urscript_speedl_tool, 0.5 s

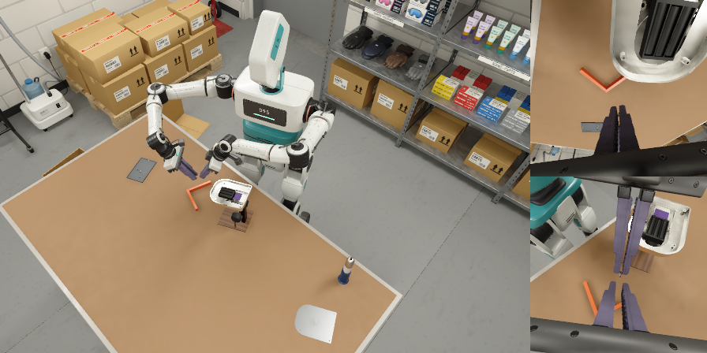R -326 1407 1098, 49 87 -4, -8 0 -100, 12. L -281 1395 1095, -51 86 4, -8 0 -100, 5. Base. Camera 1615, 0 79 61, 100 0 0

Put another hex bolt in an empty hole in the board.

speedl(in_tool([-0.143, -0.034, -0.040, -0.01, -0.26, -0.08]), a=5) # right
rq_move(185) # right
speedl(in_tool([0.053, 0.059, -0.107, 0.01, 0.32, 0.13]), a=5) # left
rq_move(255) # left
set_base([0.000, 0.000, 0.000])
